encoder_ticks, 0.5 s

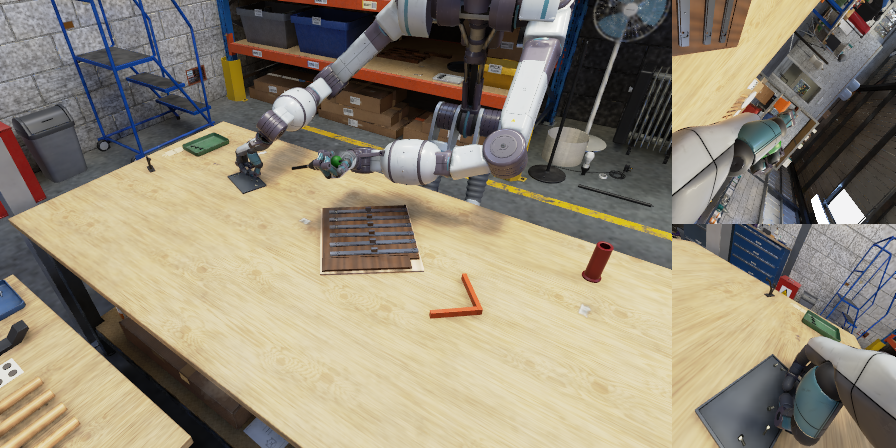R joints 8 46 4 100 9 -96 103, 488 -673 7, 8 -1 -100, -16 -99 0, 0, tips 24 45 133, 27 72 135, 9 54 92. L joints 66 4 -97 87 -68 -82 -92, 637 -254 296, 44 -27 86, -89 -4 45, 0, tips 85 -117 98, 32 -62 104, 7 -57 96. Torso joints 522. Base. Camera 1591 313 844, -70 -39 -60, -47 88 -3
2141,2575,2092,3183,2153,960,3218,0,24,45,133,27,72,135,9,54,92,2794,2095,944,3033,1274,1113,1005,0,85,-117,98,32,-62,104,7,-57,96,522,0,0,2048

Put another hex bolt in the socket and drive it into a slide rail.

2213,2533,2092,3131,2122,842,3317,1,24,45,133,27,72,135,9,55,93,2795,2096,946,3037,1275,1113,1003,0,83,-118,98,32,-61,101,7,-57,92,522,0,0,2048
